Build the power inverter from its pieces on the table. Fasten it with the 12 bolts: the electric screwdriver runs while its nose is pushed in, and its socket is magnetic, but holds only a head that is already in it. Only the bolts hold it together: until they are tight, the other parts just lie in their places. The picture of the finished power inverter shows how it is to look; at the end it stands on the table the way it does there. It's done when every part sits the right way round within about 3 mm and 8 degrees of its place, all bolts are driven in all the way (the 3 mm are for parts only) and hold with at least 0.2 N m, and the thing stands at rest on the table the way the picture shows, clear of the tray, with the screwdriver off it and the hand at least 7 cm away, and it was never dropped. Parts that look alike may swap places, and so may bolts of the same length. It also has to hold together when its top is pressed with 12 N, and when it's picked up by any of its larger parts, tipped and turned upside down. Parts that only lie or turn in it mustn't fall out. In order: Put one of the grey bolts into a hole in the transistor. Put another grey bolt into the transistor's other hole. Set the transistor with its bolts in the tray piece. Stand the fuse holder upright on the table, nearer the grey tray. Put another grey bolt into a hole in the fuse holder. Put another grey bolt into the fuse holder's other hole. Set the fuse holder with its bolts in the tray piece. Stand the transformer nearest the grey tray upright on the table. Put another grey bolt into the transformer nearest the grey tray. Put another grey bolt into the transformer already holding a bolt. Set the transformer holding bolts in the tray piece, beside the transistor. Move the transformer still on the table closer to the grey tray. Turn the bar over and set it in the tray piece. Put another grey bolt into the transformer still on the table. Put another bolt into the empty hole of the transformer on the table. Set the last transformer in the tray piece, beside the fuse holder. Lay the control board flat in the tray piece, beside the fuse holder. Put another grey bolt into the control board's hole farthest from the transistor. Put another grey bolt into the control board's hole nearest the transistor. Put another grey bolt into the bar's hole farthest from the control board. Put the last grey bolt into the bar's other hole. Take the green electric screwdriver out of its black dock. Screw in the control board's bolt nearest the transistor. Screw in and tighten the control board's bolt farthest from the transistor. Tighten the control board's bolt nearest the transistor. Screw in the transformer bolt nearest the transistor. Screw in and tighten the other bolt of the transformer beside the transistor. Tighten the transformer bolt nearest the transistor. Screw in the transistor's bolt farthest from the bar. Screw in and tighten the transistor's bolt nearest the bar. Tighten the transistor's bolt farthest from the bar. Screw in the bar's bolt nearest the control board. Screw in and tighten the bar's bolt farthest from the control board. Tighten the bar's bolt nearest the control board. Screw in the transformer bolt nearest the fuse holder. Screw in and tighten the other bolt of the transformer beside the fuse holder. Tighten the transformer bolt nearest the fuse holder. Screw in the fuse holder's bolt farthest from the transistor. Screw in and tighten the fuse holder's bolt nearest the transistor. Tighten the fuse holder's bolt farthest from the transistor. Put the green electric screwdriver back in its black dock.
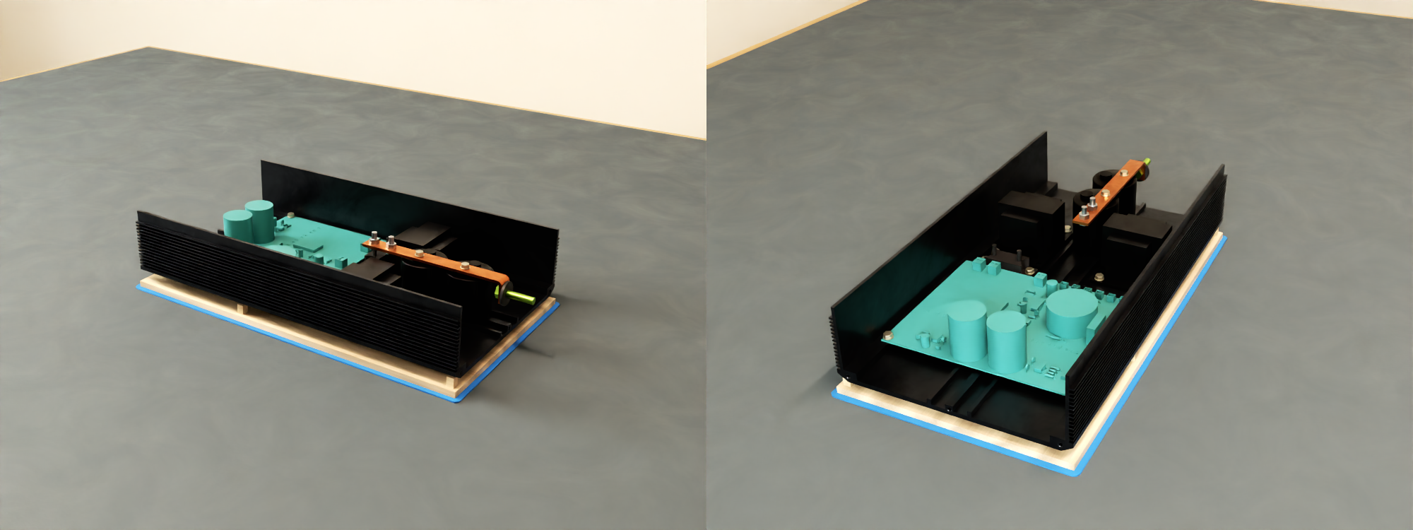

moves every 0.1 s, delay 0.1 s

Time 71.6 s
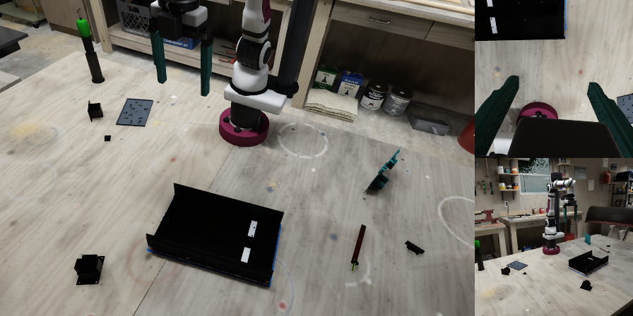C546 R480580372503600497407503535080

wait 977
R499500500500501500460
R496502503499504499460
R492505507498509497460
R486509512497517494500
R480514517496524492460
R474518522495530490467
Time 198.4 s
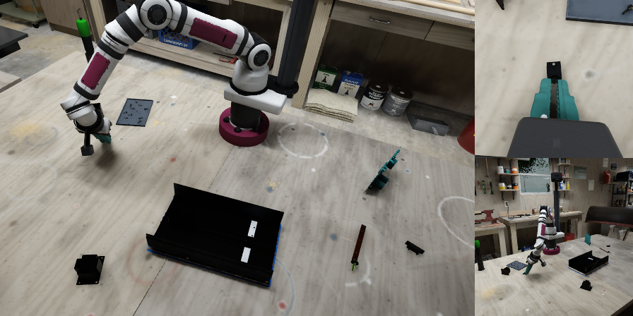C546 R408666421488587548599511505006

R499502500497500500500
R500501501493500500500
R500501501491500500500
R500501502491500500500
R500501501493500500500
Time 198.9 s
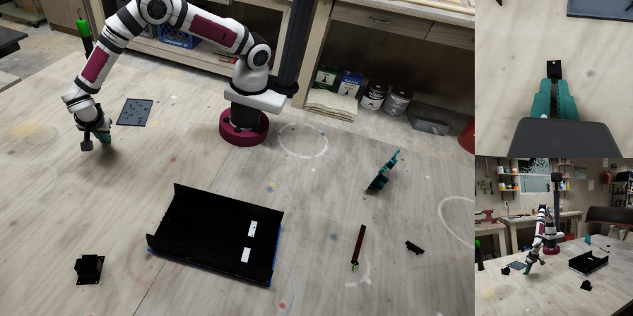C546 R408666421488591539599511504006

R500501501
hold
hold
hold
hold
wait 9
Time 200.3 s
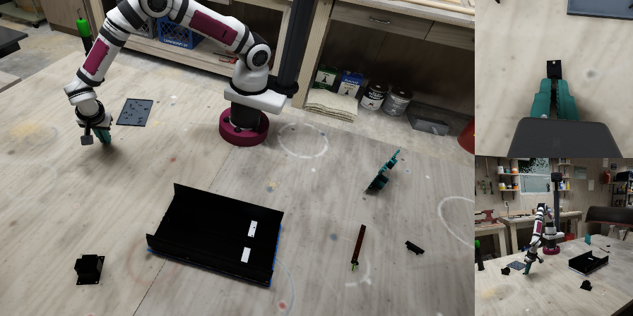C546 R408666421488593535599511504006

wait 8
R500500501
R500500501500500500514
R500500500500500500504
hold
hold
hold
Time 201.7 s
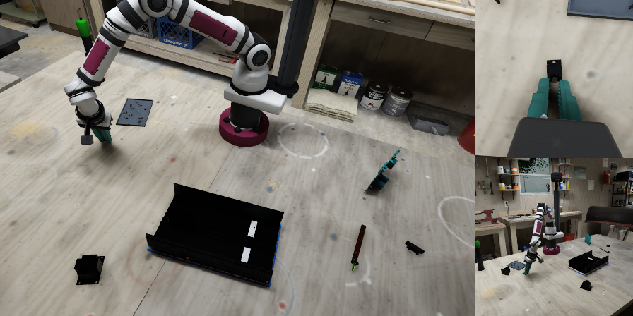C546 R408666421488593535599511504010

hold
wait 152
R500499500
R500497500
R500494501500499500507
R501491502501494499500
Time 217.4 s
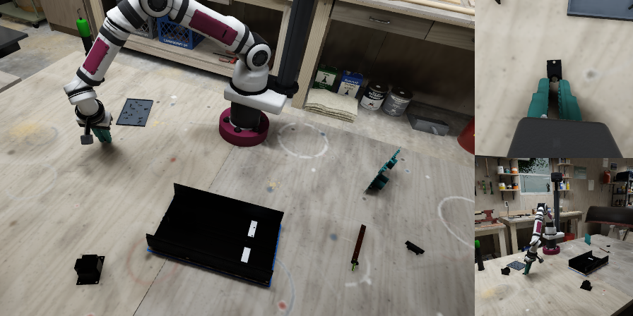C546 R408665421488593535599511504010

R502489504503487497500
R504490507506479495500
R505491510508472493500
R506492512510467492500
R506492512511466491500
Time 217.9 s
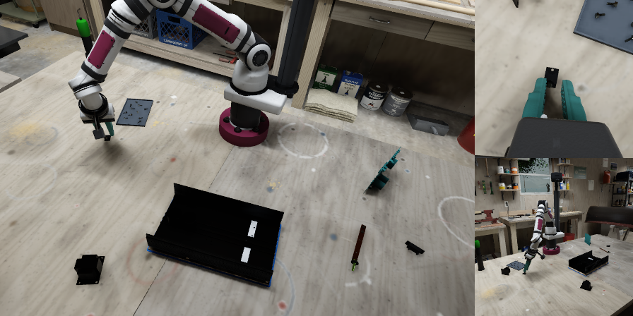C546 R409660425482591538592502539017

R506494512512466490500
R506495512513466489500
R507495512514466489500
R507496512515467488500
R506497512516468488500
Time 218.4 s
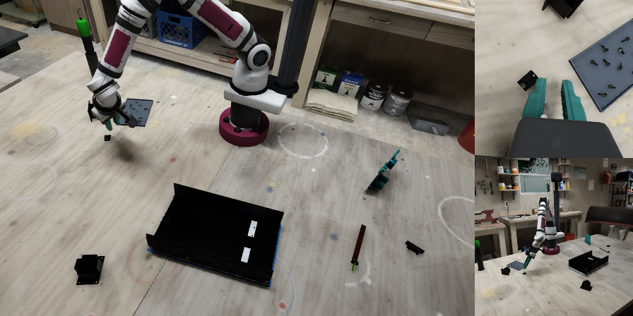C546 R413658430473586543548473583017

R506497512516469487500
R506497511517470486500
R506498511518470486500
R507499512519470485500
R507499513519471484500
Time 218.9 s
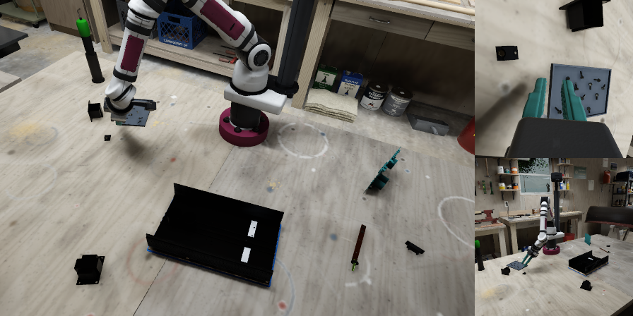C546 R417657436466579551487442581017

R506500512520472484500
R506501512520473484500
R506501512521474483500
R506501512522475482500
R507502512522476481500
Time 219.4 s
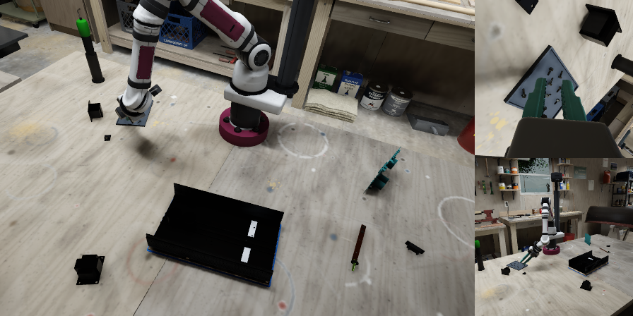C546 R421657443461570560435433536017

R506503512522476481500
R507503512523477480500
R507504512523478480500
R507505512524479479500
R506505511523480480500
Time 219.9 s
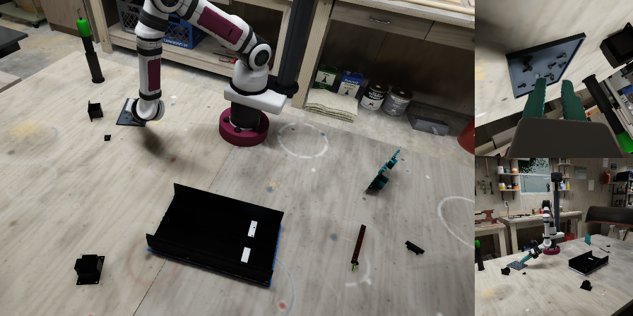C546 R426659450457559569411461478017

R505504510522483481500
R505504508519486484500
R504503506513490488500
R503502504508494492500
hold
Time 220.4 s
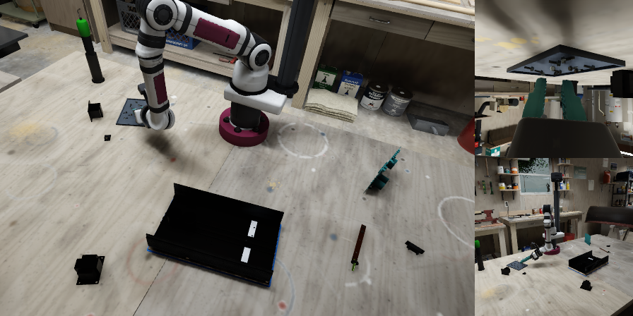C546 R428661455454549575415500448017

hold
hold
hold
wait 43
R500500500500500500496
R499501501
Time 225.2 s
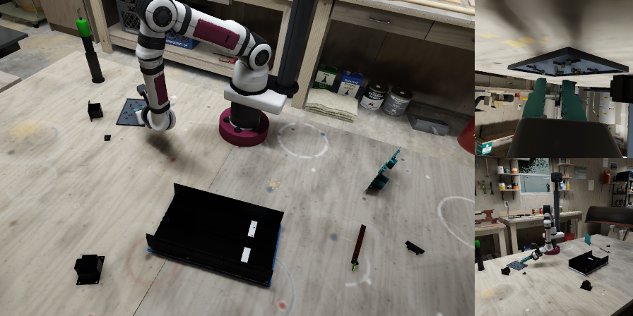C546 R428661455454548575415502447014

R498502503500501500500
R496503505500503500500
R495504507500504500500
R495505507500505500500
R495506507500504500500
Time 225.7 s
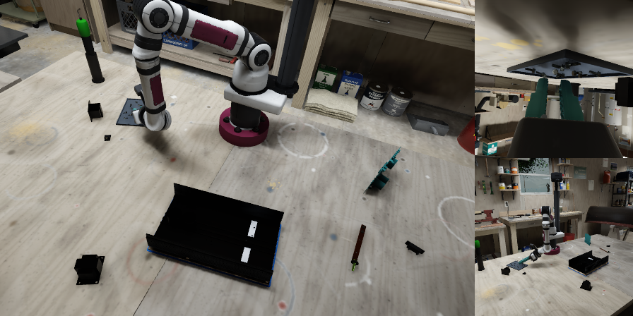C546 R426663458459548577412502452013

R496506506500503501500
R497505505
R498503503
R499502502
hold
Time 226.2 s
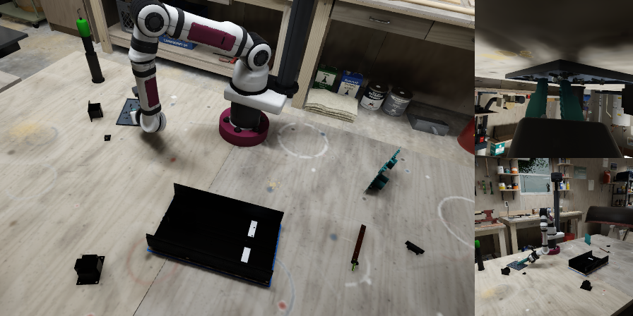C546 R425665460460548578411501454013

R500501500
R500500500500500500487
R500500500
hold
hold
hold
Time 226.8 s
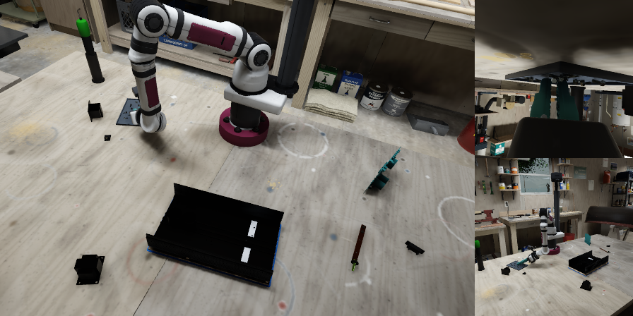C546 R425665460460548578411501454006

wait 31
R500499500
R499497500500501499500
R498493498500503498500
R498491496499505497500
R496491492496510494500
R494493489493515491500
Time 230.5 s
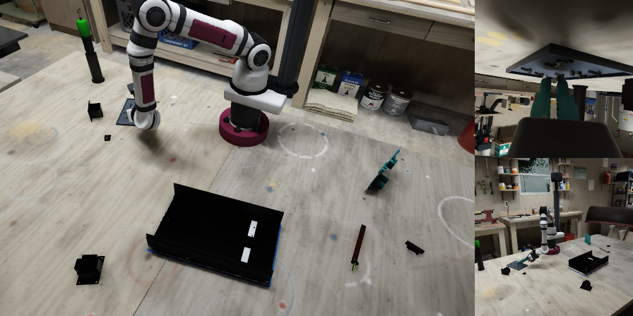C546 R424662458470552580408505462006

R492495485488517489500
R491497482482518487500
R491498481476517486500
R491499480472514487500
R491501480468511489500
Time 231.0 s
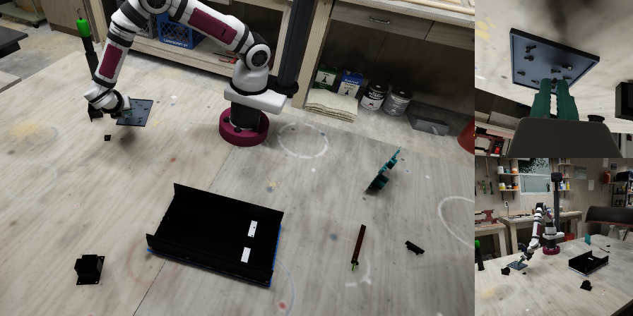C546 R419660449507580560403519487006

R490501479466509490500
R489501479464507493500
R490501479463505495500
R489501480463503499500
R489502480463502502500
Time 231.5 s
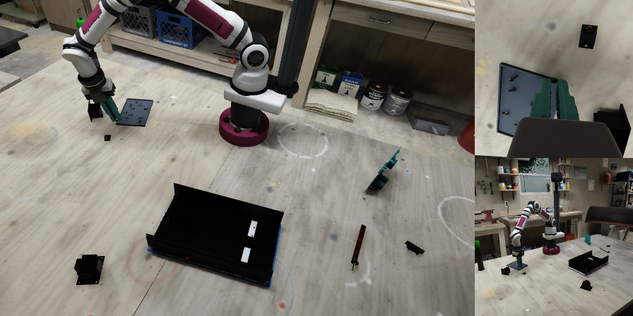C546 R413660438521598499403520484006

R490502481467502505500
R491502483471502506500
R494502488479502505500
R497502493486502504500
R499502497493501502500
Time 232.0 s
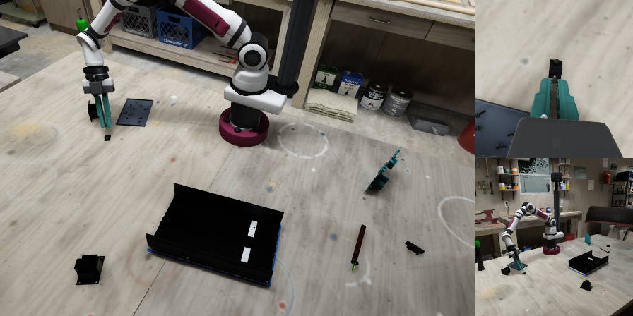C546 R408660431511589456402502481006

hold
hold
hold
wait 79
R500502499
R500504498
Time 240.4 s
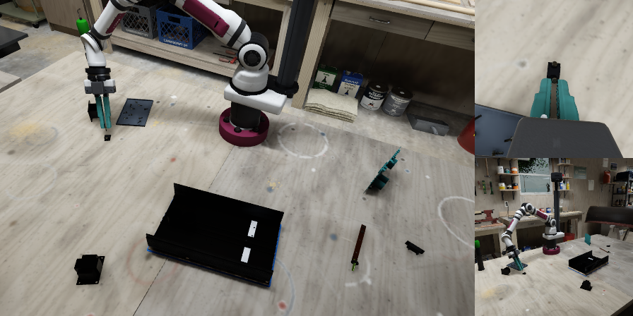C546 R408661430510588454402502481006

R501508498500500499500
R501511499
R501509500
R500506500
hold
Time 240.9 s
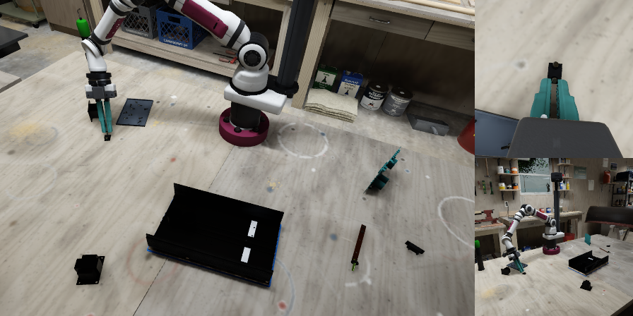C546 R409665430511588454402503481006

hold
R500501500
hold
R500502500
R501502500
R501502501
R500502501
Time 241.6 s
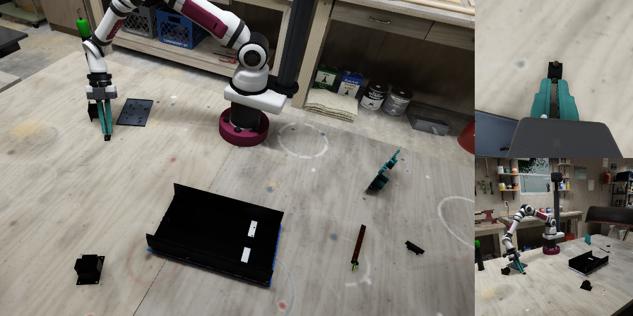C546 R409665430511588454402502481006

R499502501
R498502501
hold
R500502501
hold
